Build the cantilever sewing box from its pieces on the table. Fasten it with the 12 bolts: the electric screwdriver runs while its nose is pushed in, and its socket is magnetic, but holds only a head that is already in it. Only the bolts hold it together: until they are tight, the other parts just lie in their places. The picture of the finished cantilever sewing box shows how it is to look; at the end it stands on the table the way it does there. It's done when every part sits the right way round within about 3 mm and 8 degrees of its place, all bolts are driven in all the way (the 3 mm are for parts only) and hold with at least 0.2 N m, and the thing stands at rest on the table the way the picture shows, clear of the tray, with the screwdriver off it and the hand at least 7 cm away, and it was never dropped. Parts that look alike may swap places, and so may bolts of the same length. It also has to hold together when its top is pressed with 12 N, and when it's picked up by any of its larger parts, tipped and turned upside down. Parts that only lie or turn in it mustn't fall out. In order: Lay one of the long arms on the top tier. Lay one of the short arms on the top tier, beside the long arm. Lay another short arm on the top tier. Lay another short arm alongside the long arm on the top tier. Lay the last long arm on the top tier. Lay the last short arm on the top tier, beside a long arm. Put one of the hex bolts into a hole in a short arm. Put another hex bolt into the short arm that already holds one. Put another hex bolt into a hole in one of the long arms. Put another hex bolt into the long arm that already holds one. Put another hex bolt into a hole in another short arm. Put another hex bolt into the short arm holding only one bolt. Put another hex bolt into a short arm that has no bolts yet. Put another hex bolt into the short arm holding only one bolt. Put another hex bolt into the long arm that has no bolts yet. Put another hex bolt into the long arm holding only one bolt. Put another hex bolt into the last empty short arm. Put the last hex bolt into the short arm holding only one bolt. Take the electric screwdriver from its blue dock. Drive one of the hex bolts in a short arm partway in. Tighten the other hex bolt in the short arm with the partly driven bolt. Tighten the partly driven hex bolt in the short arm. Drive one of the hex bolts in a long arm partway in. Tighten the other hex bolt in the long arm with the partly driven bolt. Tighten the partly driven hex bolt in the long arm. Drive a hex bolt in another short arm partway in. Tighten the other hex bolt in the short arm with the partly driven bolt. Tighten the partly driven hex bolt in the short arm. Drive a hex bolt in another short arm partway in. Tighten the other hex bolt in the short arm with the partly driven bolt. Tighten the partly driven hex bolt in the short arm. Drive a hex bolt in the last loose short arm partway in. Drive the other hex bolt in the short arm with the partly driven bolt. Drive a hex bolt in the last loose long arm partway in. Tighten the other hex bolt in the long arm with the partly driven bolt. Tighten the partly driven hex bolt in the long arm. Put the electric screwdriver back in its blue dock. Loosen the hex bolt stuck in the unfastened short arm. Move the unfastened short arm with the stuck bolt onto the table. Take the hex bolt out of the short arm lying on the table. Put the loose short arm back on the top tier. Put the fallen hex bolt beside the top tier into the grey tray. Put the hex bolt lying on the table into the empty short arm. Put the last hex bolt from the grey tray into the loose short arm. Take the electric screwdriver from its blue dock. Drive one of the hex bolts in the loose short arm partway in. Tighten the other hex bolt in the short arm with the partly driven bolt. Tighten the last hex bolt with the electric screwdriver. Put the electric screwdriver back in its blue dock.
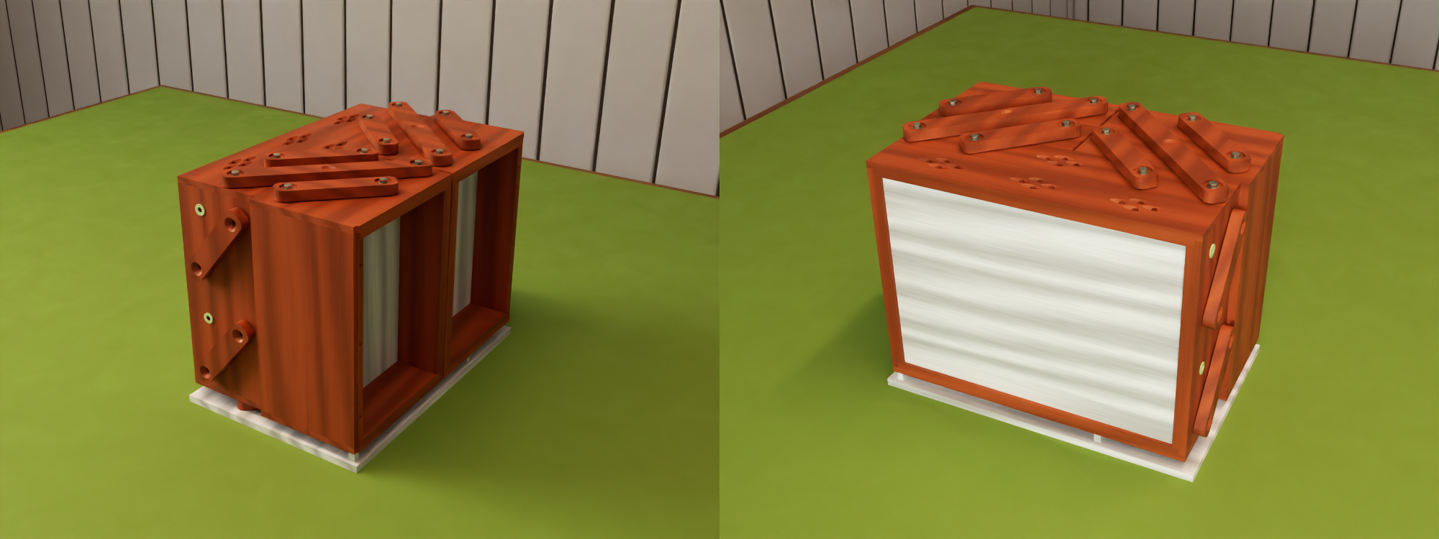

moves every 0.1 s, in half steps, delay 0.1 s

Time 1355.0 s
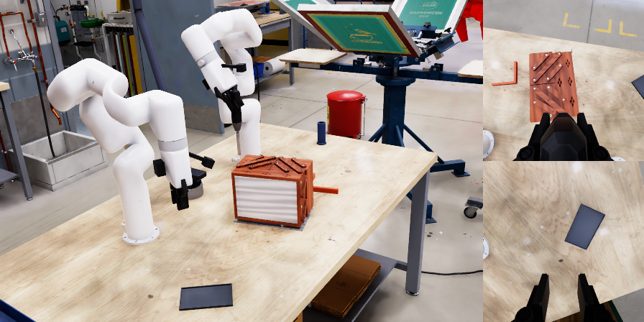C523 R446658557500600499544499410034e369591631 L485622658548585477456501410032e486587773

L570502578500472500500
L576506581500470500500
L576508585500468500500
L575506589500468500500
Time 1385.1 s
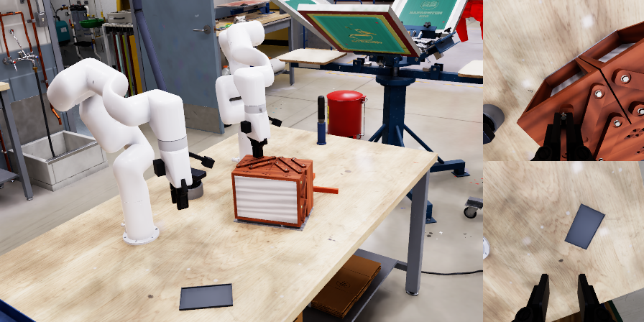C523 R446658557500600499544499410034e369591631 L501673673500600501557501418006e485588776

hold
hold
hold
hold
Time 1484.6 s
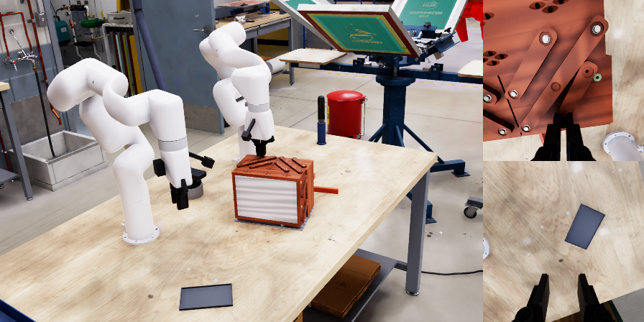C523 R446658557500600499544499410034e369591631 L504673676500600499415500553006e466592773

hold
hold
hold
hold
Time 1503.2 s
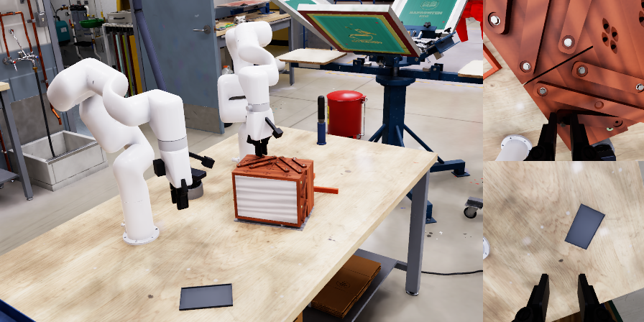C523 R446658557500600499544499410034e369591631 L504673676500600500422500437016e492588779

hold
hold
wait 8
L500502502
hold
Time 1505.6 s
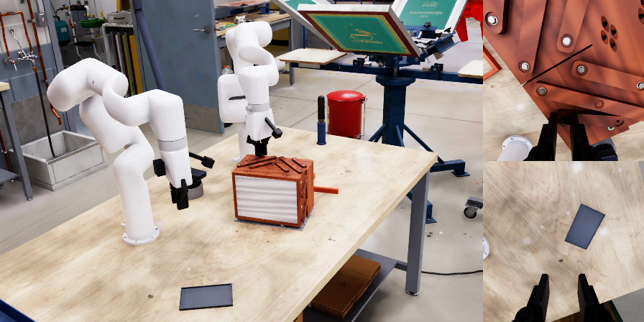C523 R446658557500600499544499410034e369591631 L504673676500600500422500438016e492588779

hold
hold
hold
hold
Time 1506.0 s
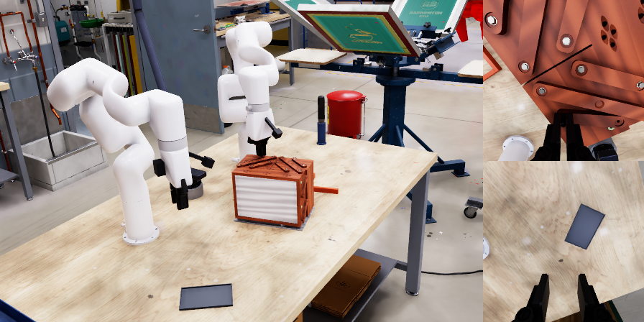C523 R446658557500600499544499410034e369591631 L504673676500600500421500438006e492588779

hold
hold
hold
hold
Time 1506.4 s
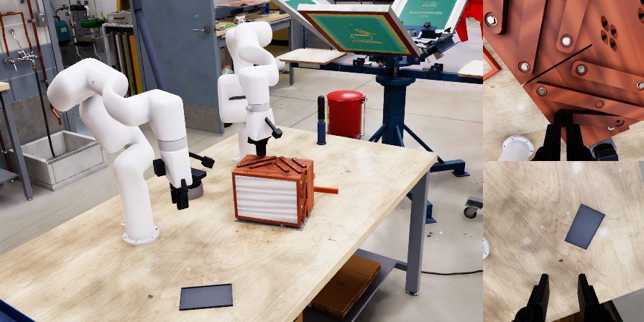C523 R446658557500600499544499410034e369591631 L504673676500600500421500438006e492588779

hold
hold
L500500500500494498500
L500500500500486498500
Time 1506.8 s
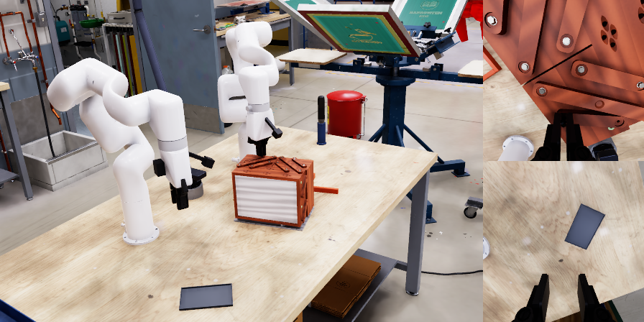C523 R446658557500600499544499410034e369591631 L504673676500600500422500438006e492588779

L500500500500480500500
L500500500500478500500
L500500500500474500500
L500500500500468500500
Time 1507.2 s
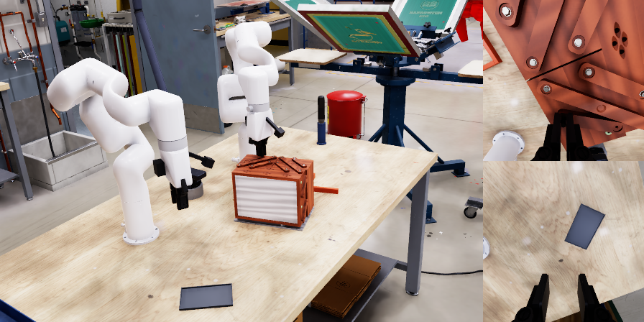C523 R446658557500600499544499410034e369591631 L504673676501600500431501427006e492588779

L500498500500462500500
L500498500500458500500
L500498500500460500500
L502498500500458500500
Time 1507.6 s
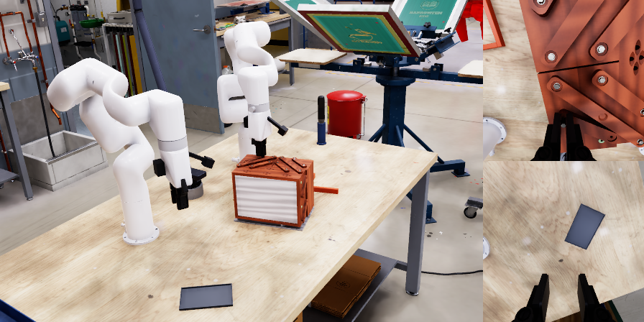C523 R446658557500600499544499410034e369591631 L504673676500600501453501412006e491588779

L502498500500460500500
L502498500500458500500
L502498500500458500500
L502498500500458498500
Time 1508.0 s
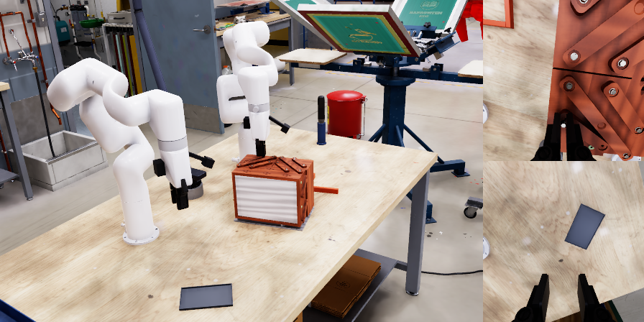C523 R446658557500600499544499410034e369591631 L504673675500600501480501402006e490588779

L502498500500460500500
L502498500500460500500
L502498500500458500500
L502498500502458498500
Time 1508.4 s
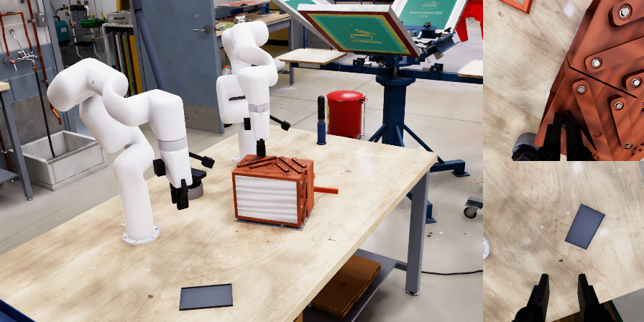C523 R446658557500600499544499410034e369591631 L504673675500600501508501400006e488588779

L502498500500458500500
L502498500500460500500
L502498500500458500500
L500498500502458500500
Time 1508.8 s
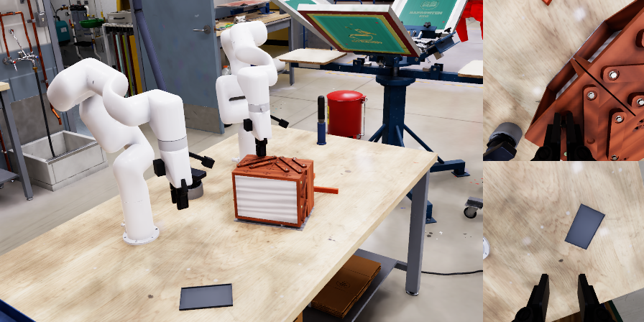C523 R446658557500600499544499410034e369591631 L504673675499600501536501407006e487588778

L500498500500460500500
L500498500500460500500
L502498500500458500500
L502498500500458500500
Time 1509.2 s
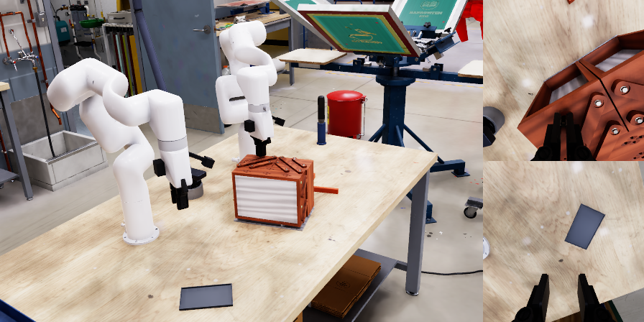C523 R446658557500600499544499410034e369591631 L504673675499600501561501421006e486588778

L500498500500458498500
L500498500500458498500
L500498500500458500500
L500498500500460502500
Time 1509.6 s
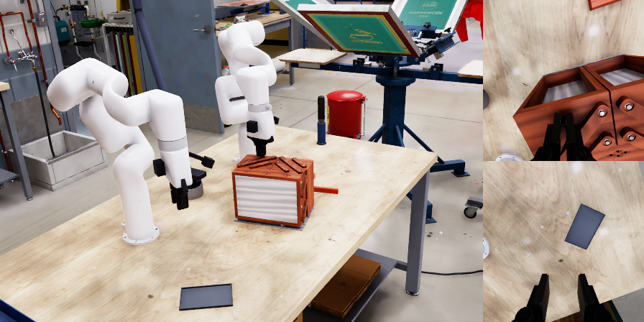C523 R446658557500600499544499410034e369591631 L504673675499600500582501442006e485588778

L500498500500460500500
L500498500500458500500
L500498500500458500500
L500498500500460500500
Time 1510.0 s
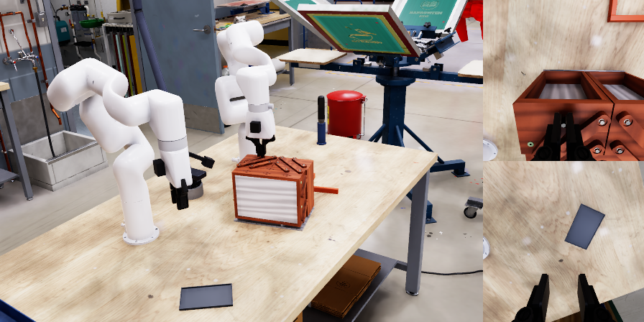C523 R446658557500600499544499410034e369591631 L504673675499600500595501467006e484588778

L500498500500460500500
L500498500500460500500
L500498500500460500500
L500498500500460500500
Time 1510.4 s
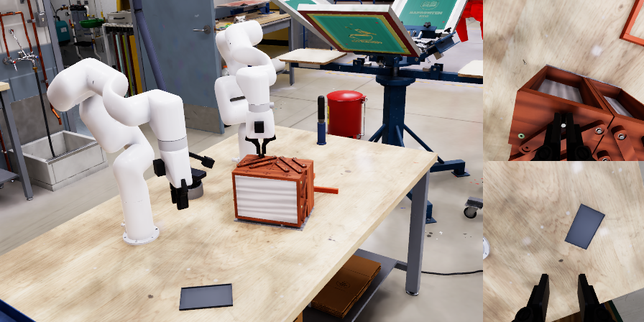C523 R446658557500600499544499410034e369591631 L505673675499600500600501495006e482588777

L500498500502458500500
L500498500502458500500
L500498500500458500500
L500498500500460500500
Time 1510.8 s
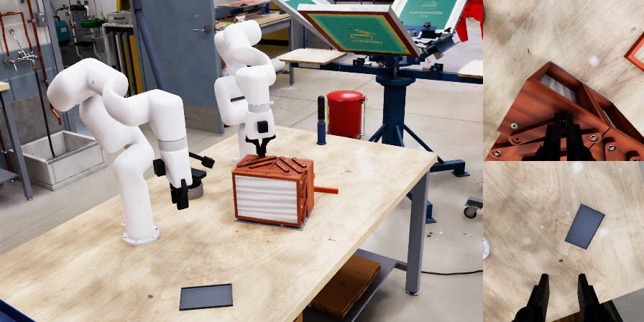C523 R446658557500600499544499410034e369591631 L505673676499600500597501524006e481588777

L500498500500460500500
L500498500500460500500
L498498500500460500500
L498498500500460500500
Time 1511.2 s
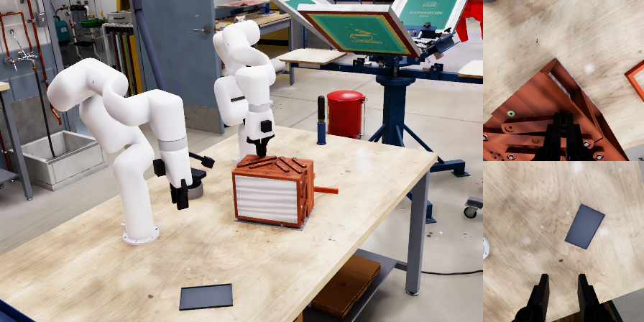C523 R446658557500600499544499410034e369591631 L505673676499600500586501551006e480588777

L498498500500460500500
L498498500500458500500
L500498500500458502500
L498498500500460502500
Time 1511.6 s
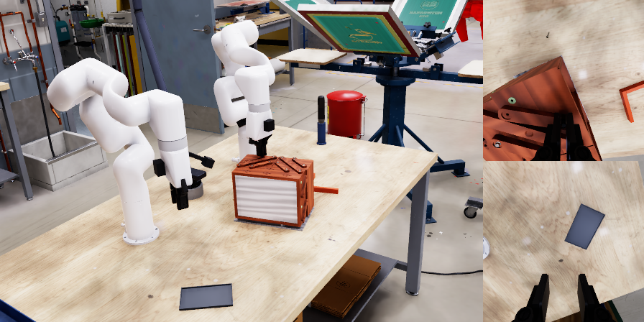C523 R446658557500600499544499410034e369591631 L505673676499600500568501573006e478589777

L498498500500460500500
L498498500500458500500
L498498498500458500500
L498498498500460500500
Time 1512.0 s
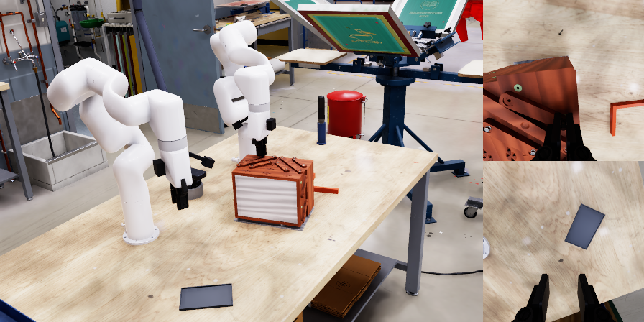C523 R446658557500600499544499410034e369591631 L505673676499600499544501590006e477589776

L498498498500460500500
L498498498498460502500
L500498498498460502500
L500498498500458500500
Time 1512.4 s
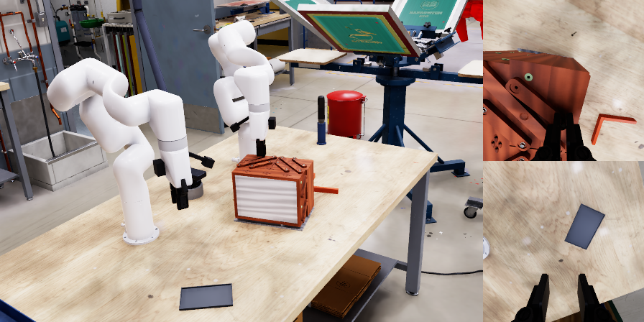C523 R446658557500600499544499410034e369591631 L505673676499600499517501598006e475589776

L500496498500458500500
L500496498500460500500
L500496498498460500500
L500496498498460500500
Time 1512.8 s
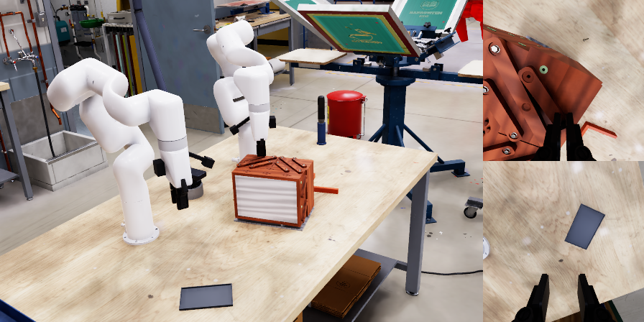C523 R446658557500600499544499410034e369591631 L504673676499600500489500599006e473590775

L500498498498458500500
L500498498500460500500
L500496498500460500500
L500496498500460500500
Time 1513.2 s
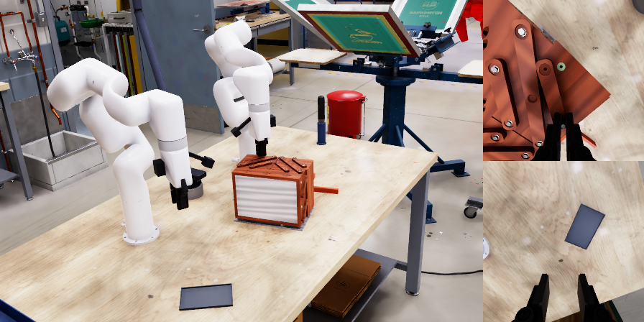C523 R446658557500600499544499410034e369591631 L504673676500600499461501592006e471590775

L500496500500460500500
L500496500500460500500
L502496500500460500500
L502496500500458500500
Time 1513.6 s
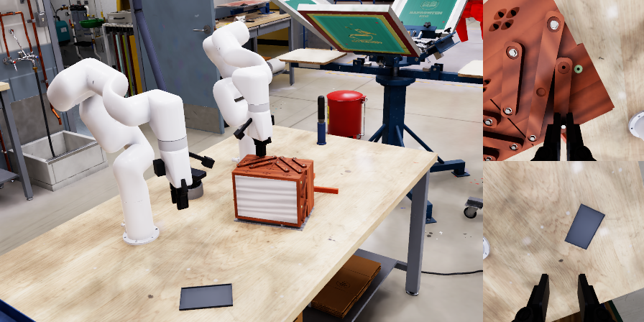C523 R446658557500600499544499410034e369591631 L504673676500600499437501577006e469591775

L502496500500462500500
L500496500500472500500
L500498500500478500500
L500498500500478500500
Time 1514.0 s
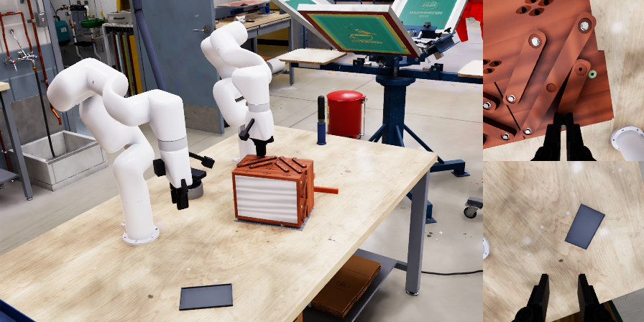C523 R446658557500600499544499410034e369591631 L504673676500600499420501560006e467591774

L500498500500484500500
hold
L500498500500498500500
hold
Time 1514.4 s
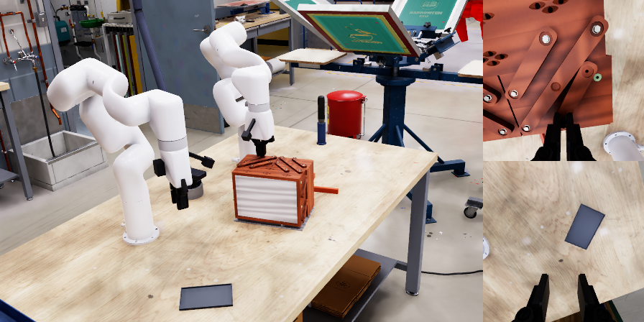C523 R446658557500600499544499410034e369591631 L504673676500600499415501553006e466592774

hold
hold
hold
hold
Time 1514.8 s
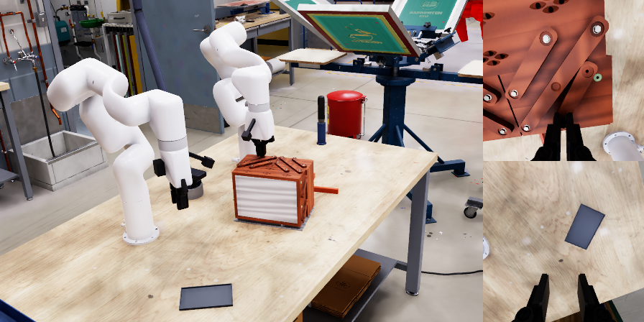C523 R446658557500600499544499410034e369591631 L504673676500600499415501552006e466592774

hold
hold
hold
L500496500
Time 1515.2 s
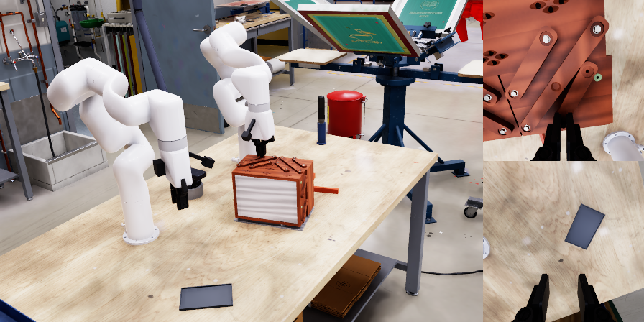C523 R446658557500600499544499410034e369591631 L504673676500600499415501552006e466592774

hold
hold
hold
hold
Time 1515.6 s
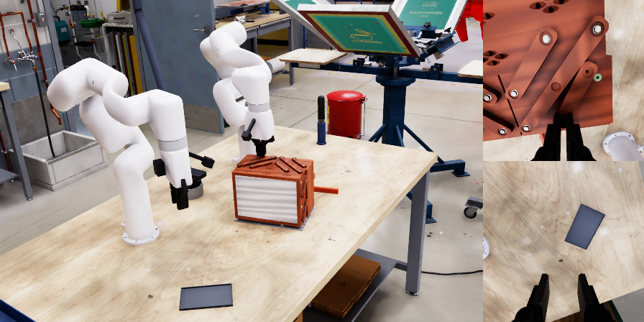C523 R446658557500600499544499410034e369591631 L504673676500600499415501552006e466592774

hold
hold
hold
hold
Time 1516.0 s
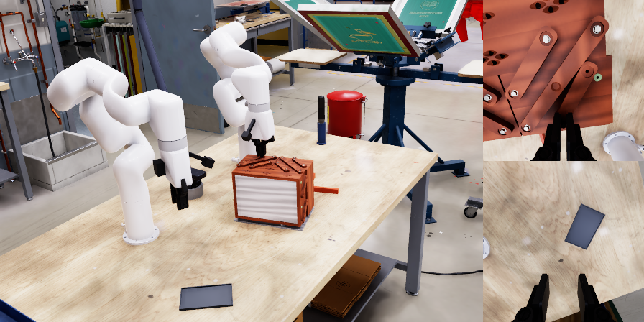C523 R446658557500600499544499410034e369591631 L504673676500600499415501552006e466592774

hold
hold
hold
hold
